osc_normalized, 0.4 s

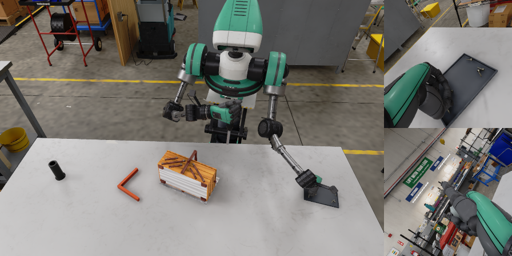R 443 86 429, -62 75 22, 78 61 11, 0, tips 67 95 79, 22 33 70, 5 30 60, -11 28 56, -27 35 67. L 492 470 1, 8 19 -98, 92 -39 0, 0, tips 17 -43 106, 19 -52 107, 7 -45 63, -10 -43 56, -22 -41 51. Base. Camera 1273 101 1053, -70 -19 -69, -26 97 -1

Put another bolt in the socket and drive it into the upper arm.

[0.000, 0.000, 0.000, 0.000, 0.000, 0.000, 1.00, 0.000, 0.000, 0.000, 0.000, 0.000, 0.000, 0.000, 0.000, 0.000, 0.000, 0.000, 0.000, 0.000, 0.000, 0.000, 0.019, 0.032, 0.000, -0.001, 0.001, -0.482, 1.00, 0.000, 0.000, 0.000, 0.000, 0.000, 0.000, 0.000, 0.000, 0.000, 0.000, 0.000, 0.000, 0.000, 0.000, 0.000, 0.000, 0.000, 0.000]
